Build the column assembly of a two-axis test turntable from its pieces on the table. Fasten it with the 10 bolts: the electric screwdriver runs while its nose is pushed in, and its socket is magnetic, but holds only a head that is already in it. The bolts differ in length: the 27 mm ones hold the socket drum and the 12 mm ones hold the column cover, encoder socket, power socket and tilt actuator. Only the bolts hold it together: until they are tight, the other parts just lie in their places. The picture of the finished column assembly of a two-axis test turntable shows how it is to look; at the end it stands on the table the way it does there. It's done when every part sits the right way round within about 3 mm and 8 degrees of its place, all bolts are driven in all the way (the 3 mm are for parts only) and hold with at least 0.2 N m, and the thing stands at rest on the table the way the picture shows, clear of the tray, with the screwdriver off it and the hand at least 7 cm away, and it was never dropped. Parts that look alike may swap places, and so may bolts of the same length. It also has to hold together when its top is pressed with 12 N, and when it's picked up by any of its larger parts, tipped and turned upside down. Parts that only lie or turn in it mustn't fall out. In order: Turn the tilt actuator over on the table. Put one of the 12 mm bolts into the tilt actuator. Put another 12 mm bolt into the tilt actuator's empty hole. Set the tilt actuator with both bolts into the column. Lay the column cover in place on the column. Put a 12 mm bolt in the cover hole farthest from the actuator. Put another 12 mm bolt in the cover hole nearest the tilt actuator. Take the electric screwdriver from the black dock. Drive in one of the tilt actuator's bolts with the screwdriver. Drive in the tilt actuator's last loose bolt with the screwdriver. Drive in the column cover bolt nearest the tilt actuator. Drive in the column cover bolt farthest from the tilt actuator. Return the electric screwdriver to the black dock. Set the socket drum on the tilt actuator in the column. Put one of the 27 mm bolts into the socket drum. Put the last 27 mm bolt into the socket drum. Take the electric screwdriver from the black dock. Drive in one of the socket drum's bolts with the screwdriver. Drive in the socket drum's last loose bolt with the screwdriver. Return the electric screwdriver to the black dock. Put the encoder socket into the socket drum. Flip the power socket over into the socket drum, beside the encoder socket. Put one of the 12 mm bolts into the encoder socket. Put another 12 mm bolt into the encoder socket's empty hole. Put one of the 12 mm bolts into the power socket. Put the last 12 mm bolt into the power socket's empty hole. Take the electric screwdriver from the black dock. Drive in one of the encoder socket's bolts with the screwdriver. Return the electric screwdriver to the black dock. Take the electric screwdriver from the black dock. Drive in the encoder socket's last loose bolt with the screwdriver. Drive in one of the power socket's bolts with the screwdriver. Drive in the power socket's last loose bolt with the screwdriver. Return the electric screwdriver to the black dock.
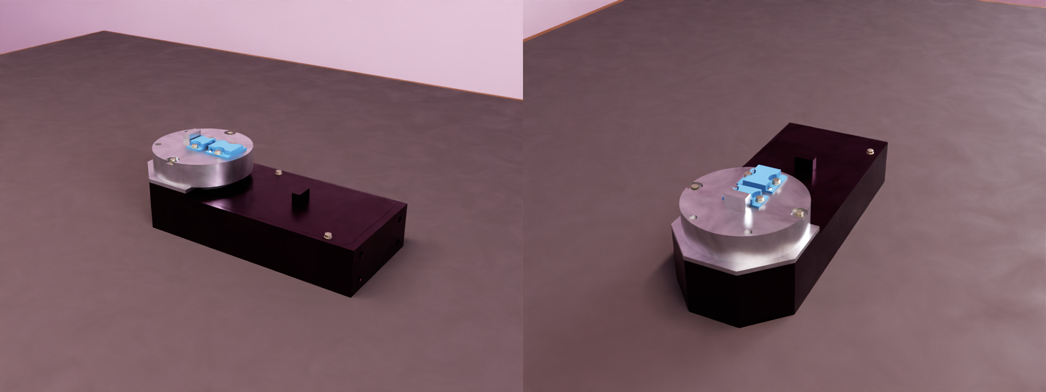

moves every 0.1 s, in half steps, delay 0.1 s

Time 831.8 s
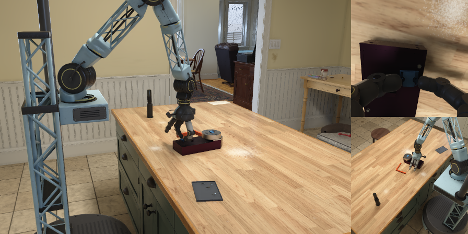C515 R512637645500600500450500586022t500477658i530625657m500522660r470624657e477462612

Rm500495500
Rt500502500m500495500
Rt500503500m500495500
Rt500503500m500495500
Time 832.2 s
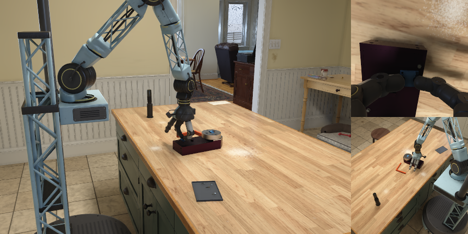C515 R512637645500600500450500586013t500480658i530625657m500517660r470624657e477462612

Rt500500499m500499499
Rt500501498i500496503m500496497r500496503
Rt500502497i500493506m500494496r500493506
Ri500493506r500492506
Rt500504498i500492506r500492506
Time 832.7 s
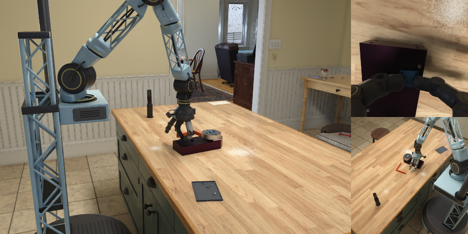C515 R512637645500600500450500586012t500480658i530622659m500516660r470621659e477462612

Ri500492506r500492506
Ri500492506r500492505
Ri500492505r500492505
Ri500492505r500492505
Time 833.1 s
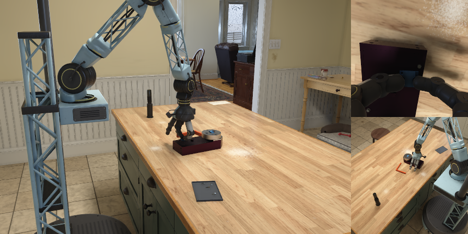C515 R512637645500600500450500586012t500480658i530612666m500516660r470612666e477462612

R500496500i500492505r500493504
R500492500i500492505r500493504
R499486498i500492504r500493504
R499482498500502500500i500494503r500494503
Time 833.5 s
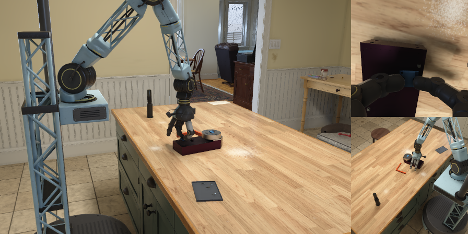C515 R512636645500600500449500586012t500480658i530603672m500516660r470603672e476462612

R500484500i500496502r500494503
R501488502i500496502r500495503
Rr500497502
hold
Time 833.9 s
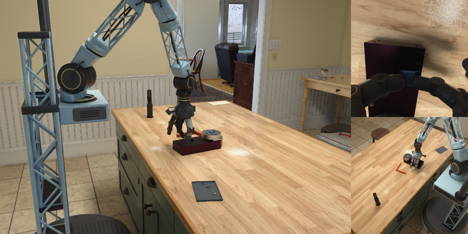C515 R512633645500600500450500587012t500480658i530597676m500516660r470596675e474460611

R498500501
hold
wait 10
R503496501
R506490501
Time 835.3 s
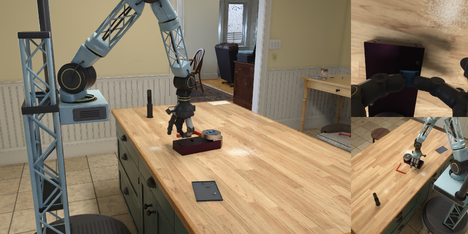C515 R512632646500600500450500587012t500480658i530595677m500516660r470595676e474460610

R517484504
R531480504501502497500
R551476511
R567474517501502497500
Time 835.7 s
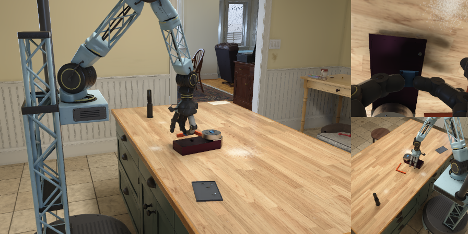C515 R517629646501600500451500587012t500480658i530595677m500516660r470595676e473459609

R576478521502504499500
R582484522501504497500
R577488518502504496500e525524491
R565494514
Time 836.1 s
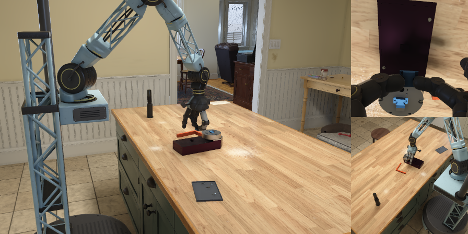C515 R533625651502600501453500588012t500480658i530595677m500516660r470595676e476462607

R545498508501502497500
R526502505
R511502503
R504502500
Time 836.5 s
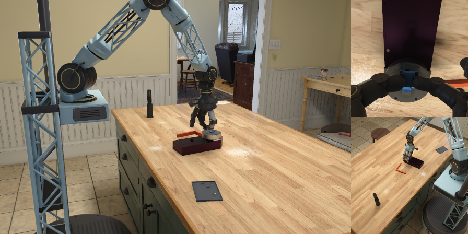C515 R541624653503600501454500589012t500480658i530595677m500516660r470595676e480466607

hold
hold
hold
hold
hold
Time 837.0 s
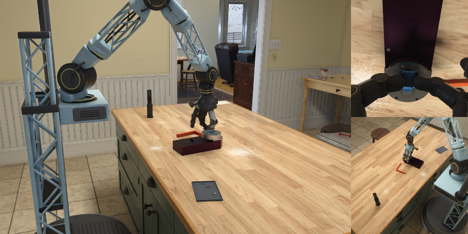C515 R541625653503600501454501589012t500480658i530595677m500516660r470595676e481466607

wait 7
R499504498
R497508499499500503500
R497514499498500504500
R497516499
R497514499
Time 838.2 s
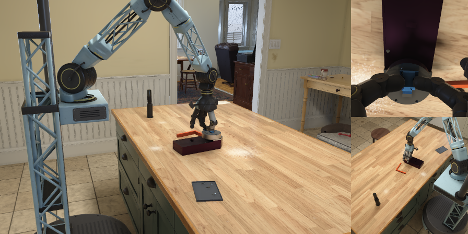C515 R541626652502600501454500589012t500480658i530595677m500516660r470595676e482468607

R499508498499498503500
R501506497498500504500
R502504499498500504500
R504502502498500504500
